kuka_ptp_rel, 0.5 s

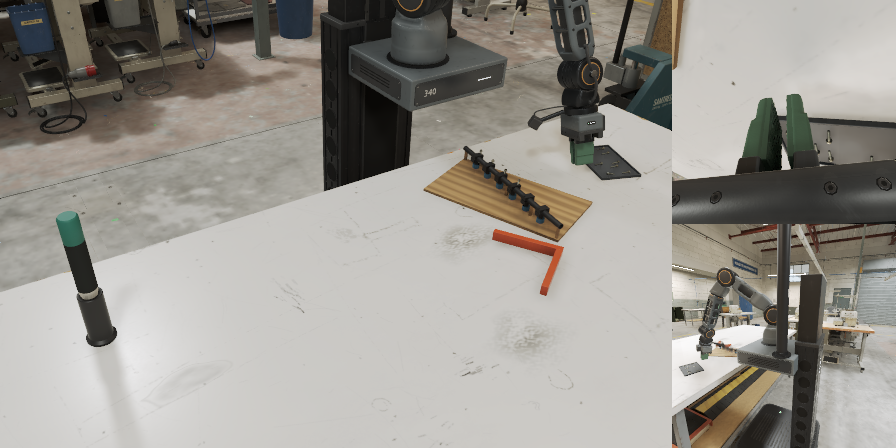R joints -21 46 112 -61 9 13, 501 141 41, 32 -3 -95, -87 39 -30, 9. Torso joints 525. Base. Camera 1317 -970 732, -71 41 -57, 50 86 -1

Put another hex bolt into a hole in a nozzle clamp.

PTP_REL {A1 -2.50, A2 0.24, A3 -4.88, A4 44.72, A5 9.64, A6 -39.51}
GRIP(9.5)
